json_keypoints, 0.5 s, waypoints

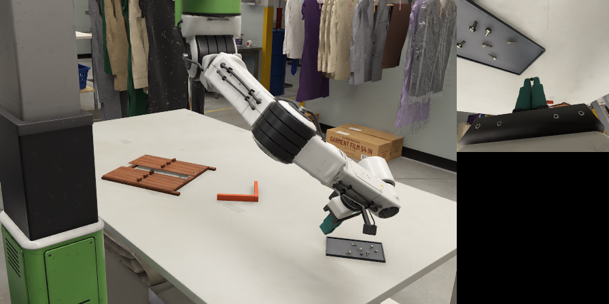R 541 -239 58, 5 56 -83, -100 8 -1, 6. Base. Camera -409 -952 644, 61 72 -32, 77 -64 3
{"arm": {"points": [534.3, -305.6, 157.4, 553.7, -240.0, 57.9, 527.9, -237.9, 57.6]}, "base": [0.0, 0.0, 0.000]}

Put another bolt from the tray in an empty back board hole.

{"arm": {"points": [547.8, -159.0, 194.4, 547.2, -128.7, 77.9, 528.7, -136.6, 77.7]}, "base": [0.6, 0.0, 0.000]}
